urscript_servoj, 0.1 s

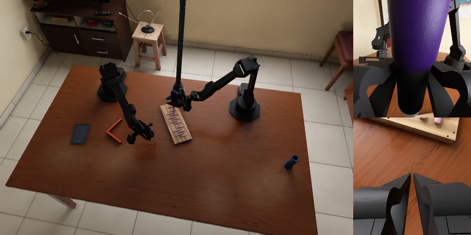R joints 38 31 82 31 65 68, 394 -90 59, -22 42 -88, 70 69 15, 4. L joints 69 6 126 -1 -42 0, 243 -15 221, 35 -94 1, -94 -35 0, 29. Camera 1114 200 1395, -54 -10 -83, -18 98 -1
servoj([0.6619, 0.5352, 1.4376, 0.5406, 1.1377, 1.1912]) # right
rq_move(240) # right
servoj([1.2058, 0.1069, 2.1948, -0.0126, -0.7377, 0.0075]) # left
rq_move(142) # left

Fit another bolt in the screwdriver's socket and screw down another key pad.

servoj([0.5834, 0.5209, 1.4529, 0.4938, 1.1396, 1.1068]) # right
rq_move(180) # left
